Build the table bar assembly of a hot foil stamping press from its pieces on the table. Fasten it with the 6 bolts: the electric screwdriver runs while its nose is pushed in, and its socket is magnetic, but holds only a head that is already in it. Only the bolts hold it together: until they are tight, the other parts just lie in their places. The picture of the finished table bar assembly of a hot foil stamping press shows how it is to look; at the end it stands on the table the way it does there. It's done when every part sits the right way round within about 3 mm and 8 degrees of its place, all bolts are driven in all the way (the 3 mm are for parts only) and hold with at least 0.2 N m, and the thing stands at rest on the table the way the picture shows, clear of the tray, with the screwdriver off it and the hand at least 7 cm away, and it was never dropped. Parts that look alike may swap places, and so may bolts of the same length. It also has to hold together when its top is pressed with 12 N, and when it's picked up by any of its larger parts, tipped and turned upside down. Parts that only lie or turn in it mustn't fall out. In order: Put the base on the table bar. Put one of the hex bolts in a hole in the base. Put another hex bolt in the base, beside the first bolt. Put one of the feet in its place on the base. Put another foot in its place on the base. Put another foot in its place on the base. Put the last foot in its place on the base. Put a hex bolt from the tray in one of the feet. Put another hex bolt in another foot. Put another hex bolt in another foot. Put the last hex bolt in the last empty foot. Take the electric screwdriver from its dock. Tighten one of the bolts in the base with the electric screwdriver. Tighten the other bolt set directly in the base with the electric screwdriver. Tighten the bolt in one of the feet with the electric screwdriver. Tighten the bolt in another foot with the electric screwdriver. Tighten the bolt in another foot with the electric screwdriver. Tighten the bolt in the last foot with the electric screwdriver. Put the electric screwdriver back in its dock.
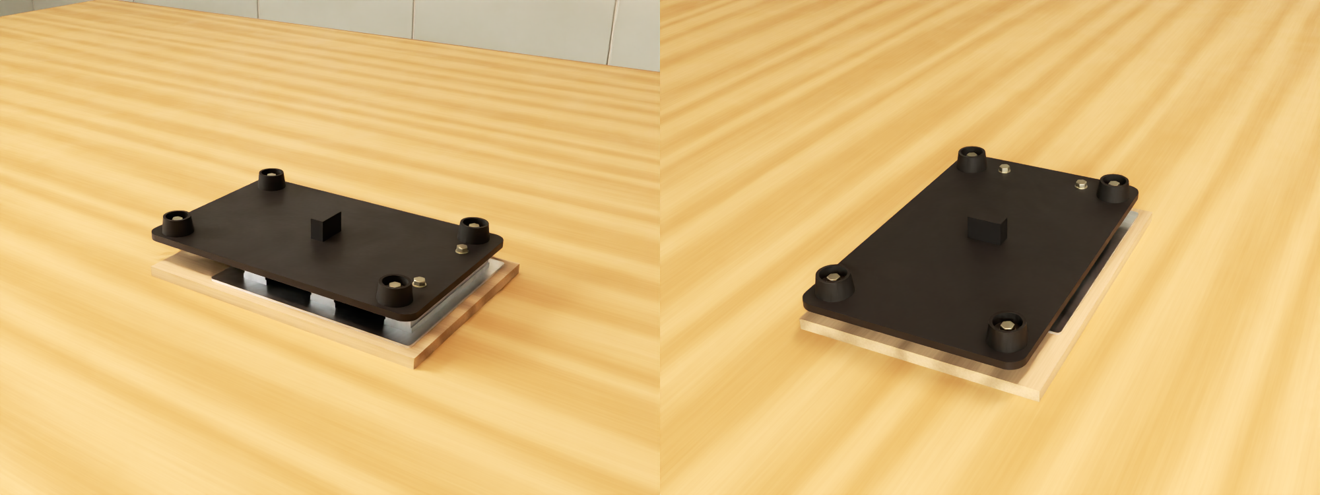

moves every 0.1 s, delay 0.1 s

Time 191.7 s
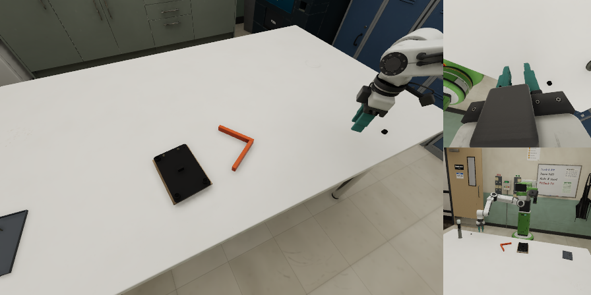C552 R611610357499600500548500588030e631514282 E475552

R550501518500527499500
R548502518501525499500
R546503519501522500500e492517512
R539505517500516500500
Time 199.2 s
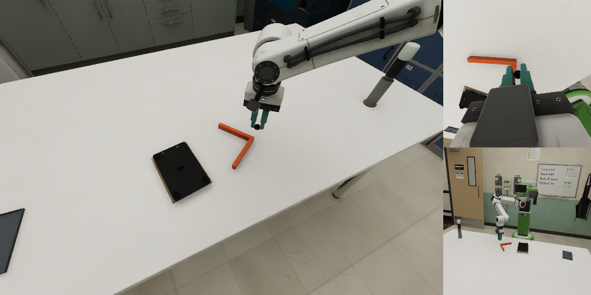C552 R528608354500600501596500471017e591509311 E475552

R448500494500510500500
R448501494500509500500e460507510
R449503494500509500500
R449504493500508500500e458508506
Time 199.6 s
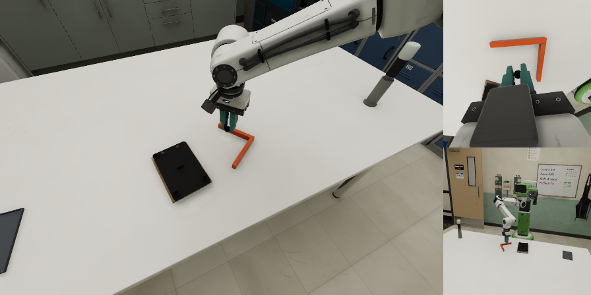C552 R505608352500600500590500457017e574511316 E475552

R451506492500507501500
R454506493501506501500
R461508495501505500500e465511500
R471511497500503500500
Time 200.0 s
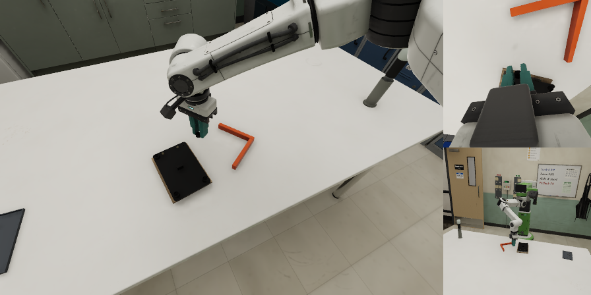C552 R484611349500600500585500447017e557516318 E475552

R483509498
R494504499
hold
R500500500
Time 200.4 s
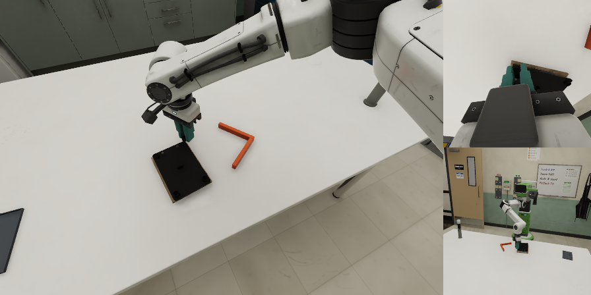C552 R476614348500600500583500445017e549519318 E475552

hold
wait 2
R500499500500501500500
hold
R499502498
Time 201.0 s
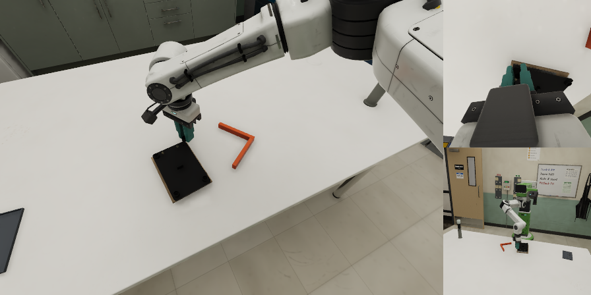C552 R476614348500600500583500444017e549519318 E475552

R496507495
R495510494
R497510497
R500508499
